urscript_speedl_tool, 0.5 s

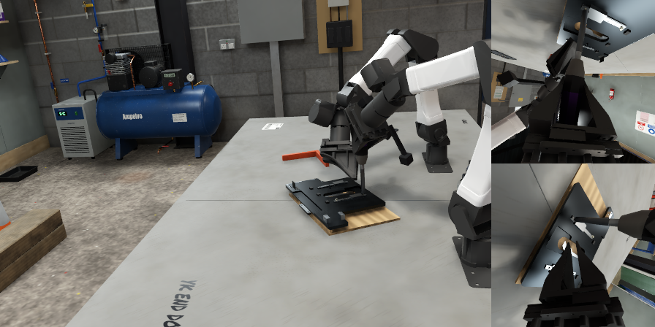R 252 477 1221, -19 72 -67, -27 -69 -67, 11. L 260 387 1172, -34 63 70, -90 0 -44, 31. Camera 540, -3 32 95, 100 10 0

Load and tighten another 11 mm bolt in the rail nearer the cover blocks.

speedl(in_tool([0.000, 0.000, 0.000, 0.00, 0.00, 0.00]), a=5) # right
rq_move(217) # right
speedl(in_tool([0.005, 0.000, 0.003, 0.00, 0.00, 0.00]), a=5) # left
rq_move(185) # left
